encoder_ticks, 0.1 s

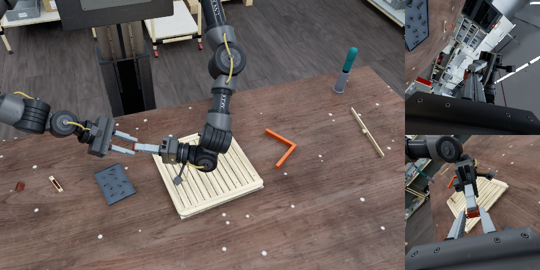R joints 62 41 -102 107 -12 -3 -99, 463 -54 187, 17 82 -54, 85 -40 -34, 31. L joints 54 7 -89 37 -48 77 -60, 473 -33 186, -39 -92 9, 35 -6 94, 0. Torso joints 865. Base. Camera 1188 -60 1007, -64 21 -74, 30 95 1
2750,2518,885,3269,1916,2011,919,31,2661,2127,1031,2474,1497,2923,1360,0,865,0,0,2048

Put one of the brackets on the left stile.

2747,2519,886,3266,1919,2019,919,21,2661,2127,1032,2474,1498,2924,1359,0,865,0,0,2048
